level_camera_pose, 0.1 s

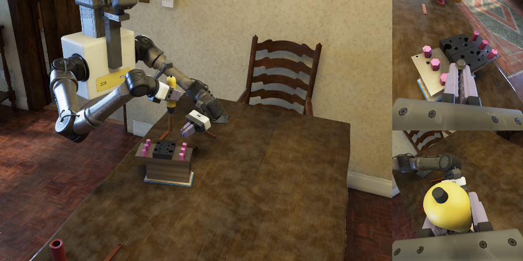R -61 640 1345, 67 47 57, 64 0 -76, 35. L -12 854 1421, -69 36 -63, -69 -5 72, 5. Base. Camera 1046, 2 51 86, 100 -4 0
R485660586567547557564500424035 L497714605431536437431495572005 B500500500

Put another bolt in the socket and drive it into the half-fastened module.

R485660586567547557564500424020 L493710595427526437434499575000
